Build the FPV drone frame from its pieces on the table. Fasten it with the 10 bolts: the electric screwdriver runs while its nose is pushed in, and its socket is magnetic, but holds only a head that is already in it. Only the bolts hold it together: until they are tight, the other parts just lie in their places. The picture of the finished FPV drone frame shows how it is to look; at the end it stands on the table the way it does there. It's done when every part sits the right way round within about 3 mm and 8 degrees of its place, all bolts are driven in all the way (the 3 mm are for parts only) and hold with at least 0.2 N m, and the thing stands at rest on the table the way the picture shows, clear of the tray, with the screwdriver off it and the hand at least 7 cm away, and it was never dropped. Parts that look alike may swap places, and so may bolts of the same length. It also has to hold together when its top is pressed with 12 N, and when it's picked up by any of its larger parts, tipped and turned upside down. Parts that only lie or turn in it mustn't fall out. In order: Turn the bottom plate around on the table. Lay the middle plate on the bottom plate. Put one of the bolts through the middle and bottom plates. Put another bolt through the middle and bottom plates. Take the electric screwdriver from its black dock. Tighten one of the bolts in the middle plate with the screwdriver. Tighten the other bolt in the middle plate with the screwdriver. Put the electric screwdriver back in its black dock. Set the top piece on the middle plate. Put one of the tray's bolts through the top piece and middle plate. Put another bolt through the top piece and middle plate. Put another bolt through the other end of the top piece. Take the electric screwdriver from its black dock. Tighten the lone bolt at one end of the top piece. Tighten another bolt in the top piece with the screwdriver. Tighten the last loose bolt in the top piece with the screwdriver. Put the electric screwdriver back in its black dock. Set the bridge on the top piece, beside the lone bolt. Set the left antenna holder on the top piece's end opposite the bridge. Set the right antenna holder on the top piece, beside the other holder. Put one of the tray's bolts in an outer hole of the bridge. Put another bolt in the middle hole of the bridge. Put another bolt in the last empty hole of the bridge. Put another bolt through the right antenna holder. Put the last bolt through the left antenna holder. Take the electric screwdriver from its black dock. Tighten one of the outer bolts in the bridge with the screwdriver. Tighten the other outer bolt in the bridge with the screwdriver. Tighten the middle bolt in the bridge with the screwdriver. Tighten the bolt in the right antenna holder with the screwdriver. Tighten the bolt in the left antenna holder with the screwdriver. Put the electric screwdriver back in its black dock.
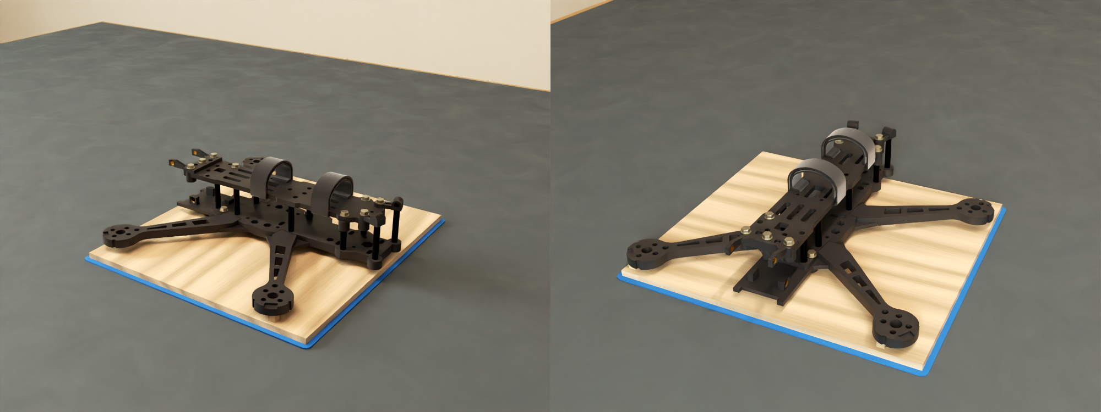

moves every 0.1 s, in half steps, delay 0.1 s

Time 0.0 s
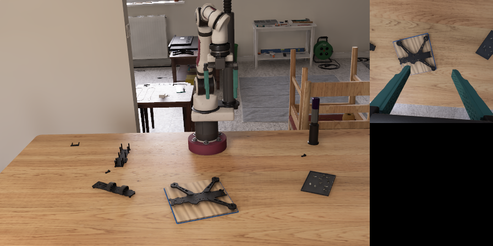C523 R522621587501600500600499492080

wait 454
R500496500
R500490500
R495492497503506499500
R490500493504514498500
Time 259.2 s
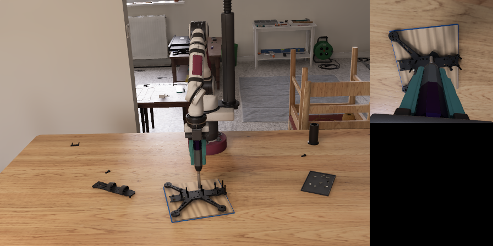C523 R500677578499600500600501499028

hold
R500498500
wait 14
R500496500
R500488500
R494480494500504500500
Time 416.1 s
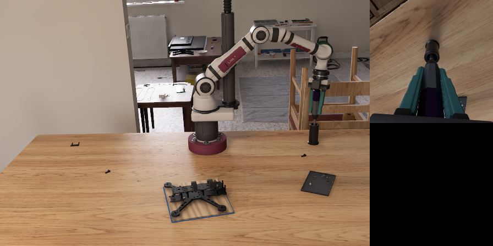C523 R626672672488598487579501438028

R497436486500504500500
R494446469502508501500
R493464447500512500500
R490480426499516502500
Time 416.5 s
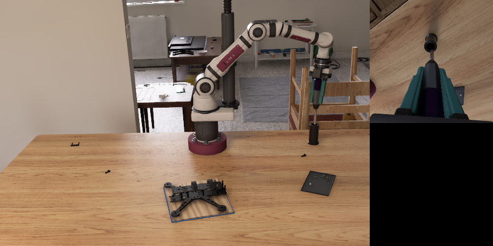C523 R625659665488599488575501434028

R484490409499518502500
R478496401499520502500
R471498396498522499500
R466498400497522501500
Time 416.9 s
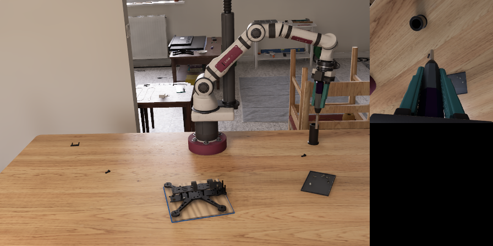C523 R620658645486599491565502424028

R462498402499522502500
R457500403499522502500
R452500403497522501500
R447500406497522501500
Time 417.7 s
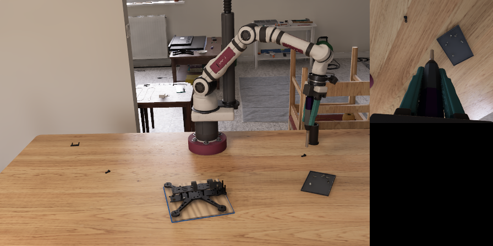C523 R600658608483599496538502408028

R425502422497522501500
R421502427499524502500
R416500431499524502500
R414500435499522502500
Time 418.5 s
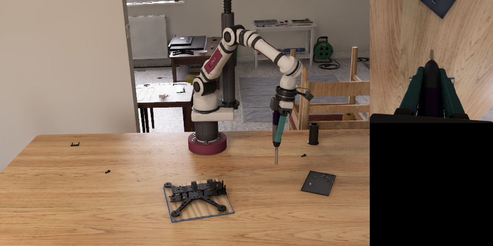C523 R562659578483599502503502400028

R400500459499522502500
R398500465499524502500
R396502471499524502500
R396502475499524502500
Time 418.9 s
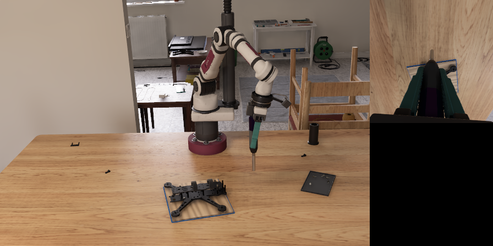C523 R540659571484599504486502401028

R395500480499524502500
R396500485501524503500
R395500492501524503500
R393500498499524502500
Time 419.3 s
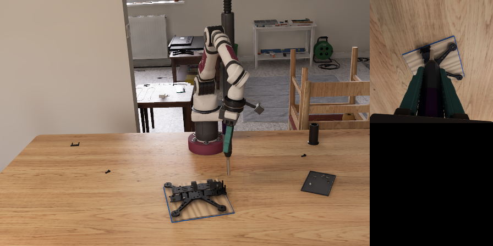C523 R521659568485599507470502405028

R394498503499522502500
R394498510501524503500
R398502515501524503500
R407506517499520502500
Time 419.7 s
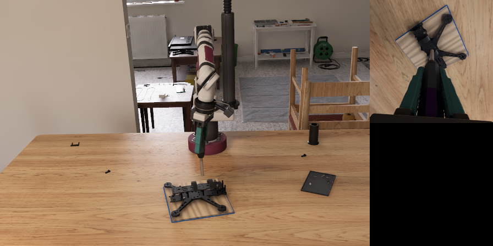C523 R496660570486599509452502412028

R422512515499516502500
R442520514501514503500
R463526509
R483530503500504500500
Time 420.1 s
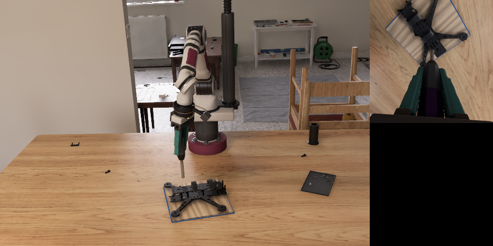C523 R483664573487599511444501417028

R496526502500502500500
R500516500
R500508500
hold
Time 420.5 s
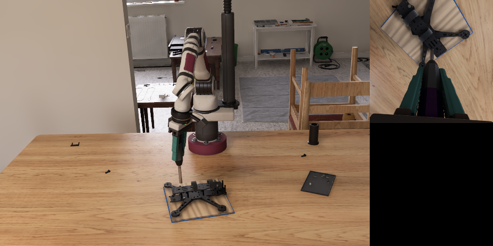C523 R482668573487599511443501418028

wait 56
R500500500
R500502500
R499506502499500502500
R497510501498500503500
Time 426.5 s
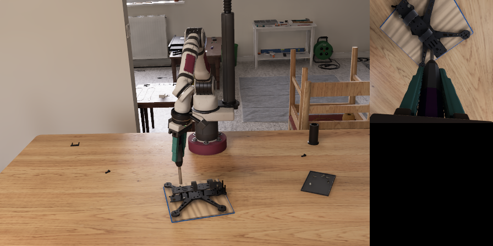C523 R482669573486598511443501418028

R497508501
R500504500
R500502500
R500502500
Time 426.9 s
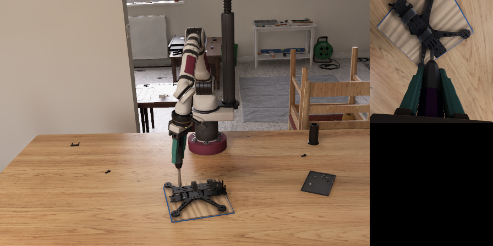C523 R482670573485598510443500418028

R502502501
hold
R502504501
hold
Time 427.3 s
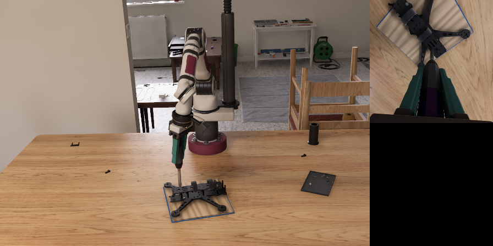C523 R482671573485598510443499418028

R501508503
R501510503
R502510501
hold
hold
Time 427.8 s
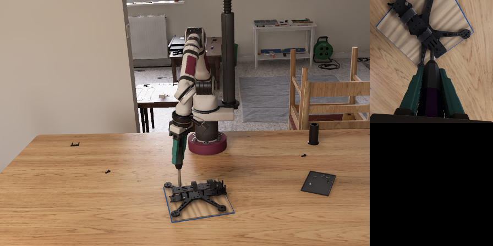C523 R482671573485598509443499418028

R500506500
R500508500
hold
hold
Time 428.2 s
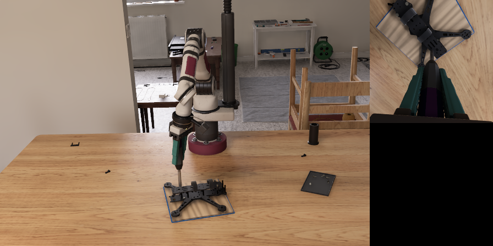C523 R482672573485598510443499418028

hold
R500506500
hold
hold
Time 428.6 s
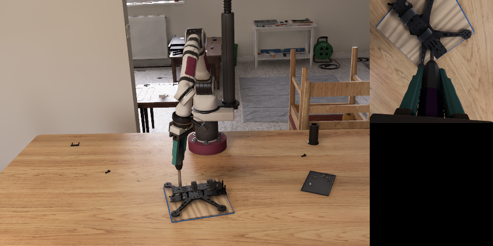C523 R482672573485598510443499418028

hold
R500506500
hold
hold
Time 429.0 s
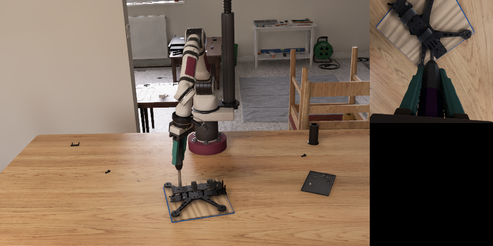C523 R482672573485598510443500418028

R500506500500500500500
hold
R500506500
hold
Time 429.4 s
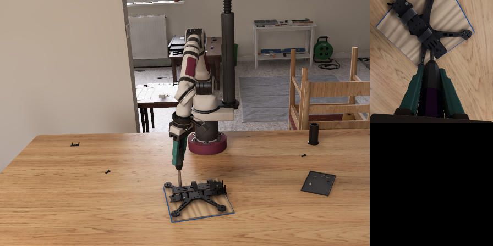C523 R482672573485598510443500418028

R500506500
hold
R500506500
hold
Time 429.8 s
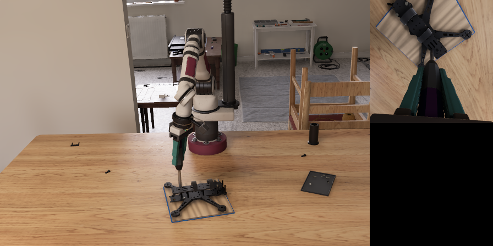C523 R482672573485598510443499418028

R500506500
hold
R500506500
hold
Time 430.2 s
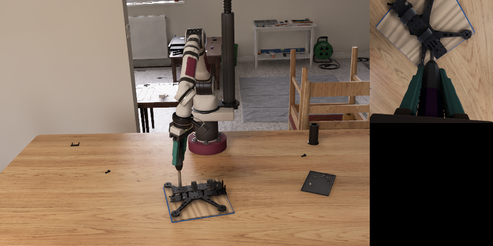C523 R482672573484598510443499418028

hold
hold
hold
hold
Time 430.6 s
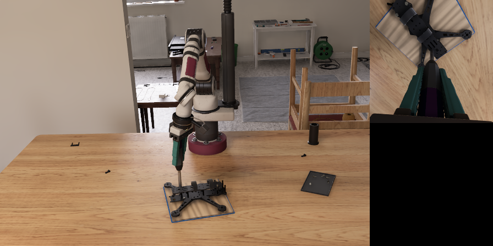C523 R482672573484598510443499418028

hold
hold
hold
hold
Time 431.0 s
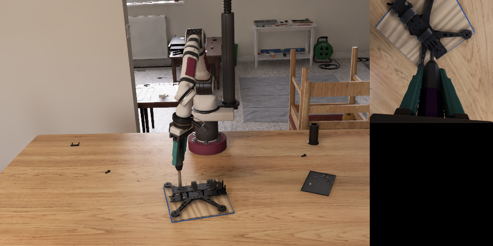C523 R482673573484598510443499418028

hold
hold
hold
hold
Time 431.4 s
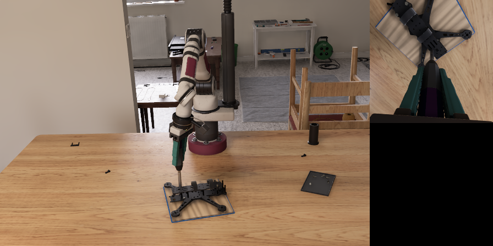C523 R482673573484598510444500417028

hold
hold
hold
hold
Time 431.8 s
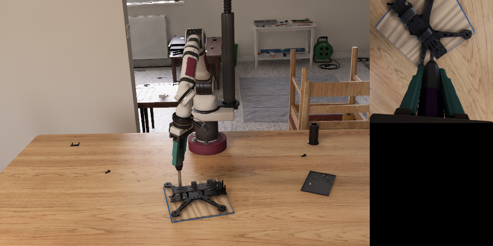C523 R482673573484598510443499418028

hold
hold
hold
hold
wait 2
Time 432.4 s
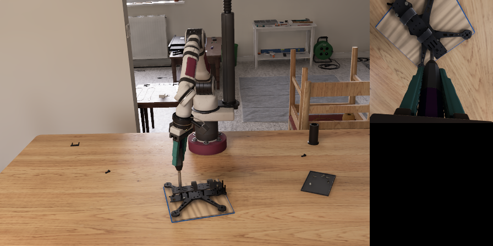C523 R482673573484598510443499418028

hold
hold
hold
hold
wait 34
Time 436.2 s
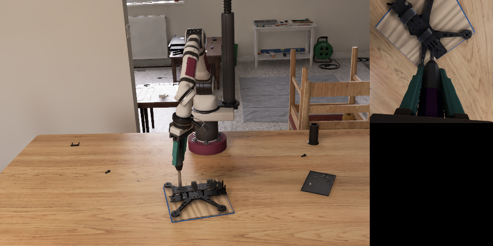C523 R482673573484598510443499418028

hold
hold
hold
hold
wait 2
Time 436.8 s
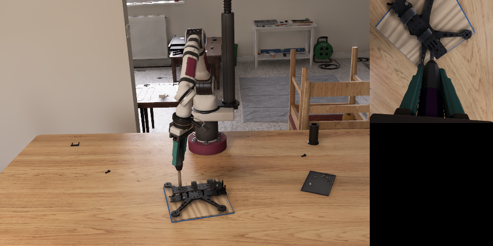C523 R482673573484598510443499418028

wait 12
R500506500
hold
hold
hold
hold
hold
R500506500
hold
hold
hold
R500506500
hold
hold
hold
hold
hold
hold
R500506500
hold
hold
hold
hold
hold
hold
hold
hold
hold
hold
R500508500
hold
hold
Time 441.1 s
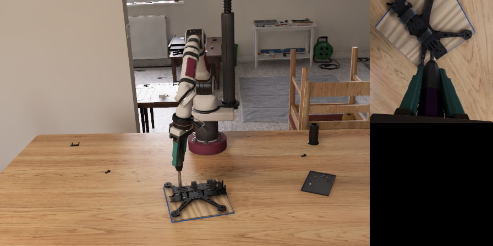C523 R482673573484598510443500418028

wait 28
R500504500499498497500
R500498500499494497500
R500492500499492497500
R500486500499490497500
R500484500
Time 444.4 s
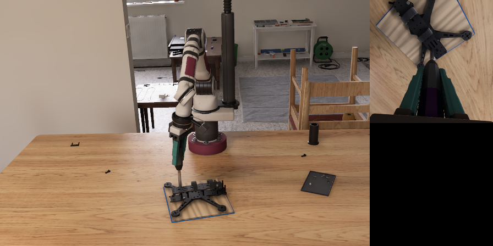C523 R482672573485598509447500415028

R500484500500496500500
R500490500
hold
hold
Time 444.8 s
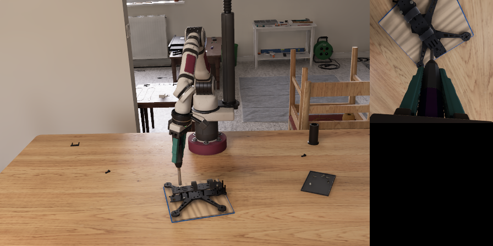C523 R482670573485598509449500414028

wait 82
R493498500
R481500499502500501500
R481500499
hold
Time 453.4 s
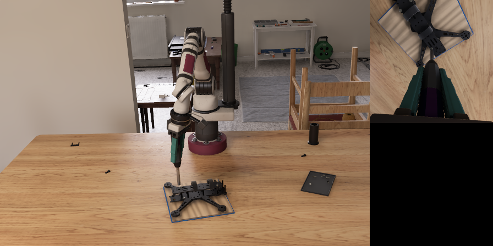C523 R479670573485598510449501414028

R497502501
R500506500
R502506501
R504502501
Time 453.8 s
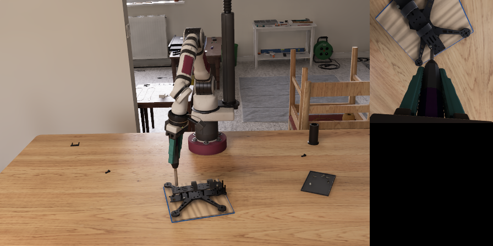C523 R479671573485598509449500414028

R506500499
R507498500
R506498499
hold
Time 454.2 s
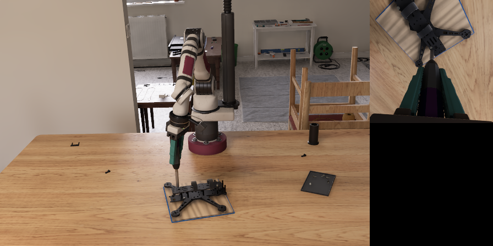C523 R480671573484598509449500414028

R498498499
R496498502
R494494501
R494490501
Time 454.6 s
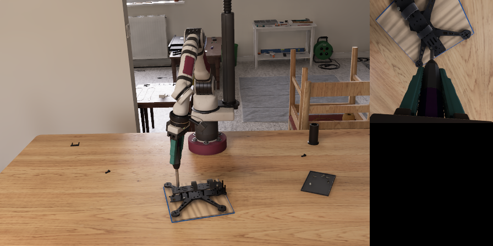C523 R480671573485598509449500414028

R503490499
R516494498
R518496498
hold
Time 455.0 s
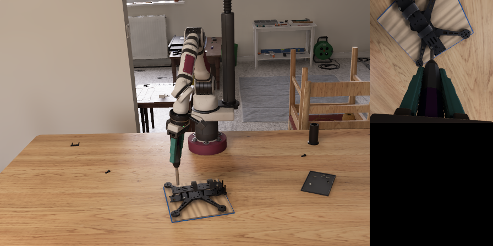C523 R481670573484598510449500414028

R503498499
hold
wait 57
R503500499
R503502499
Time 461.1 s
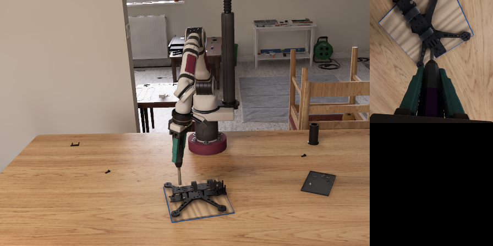C523 R482670573485598509449500414028

R502504501
R502504501
R500502500
R500500500
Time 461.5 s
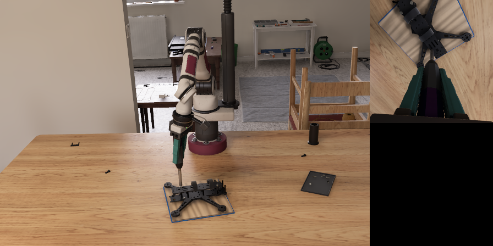C523 R482671573485598509449500414028

R498500499
R497500501
R497500501
R497500501
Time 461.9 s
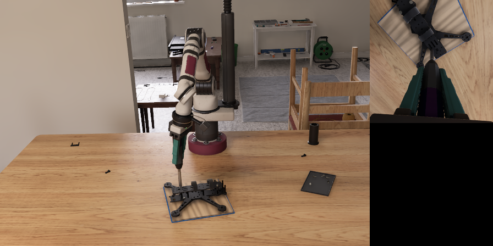C523 R482671573485598509449500414028

R500502500
R500506500
R500506500
R500502500
